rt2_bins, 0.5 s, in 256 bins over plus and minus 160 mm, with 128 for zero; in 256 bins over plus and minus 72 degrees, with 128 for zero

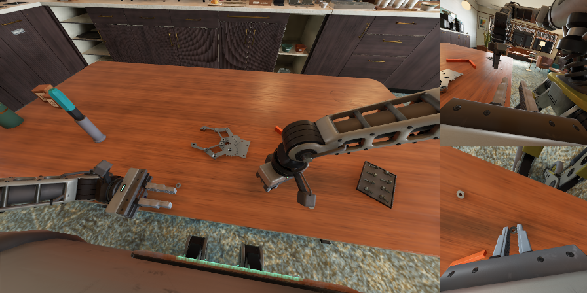R 310 -115 823, 0 0 -100, -53 85 0, 16. L 219 153 879, 0 -100 0, -100 0 0, 24. Base. Head 8 52. Camera 114 10 1242, 61 8 -79, 14 -99 0

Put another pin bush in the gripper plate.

0 190 183 137 127 129 85 255 128 128 128 128 128 128 199 128 128 128 128 128
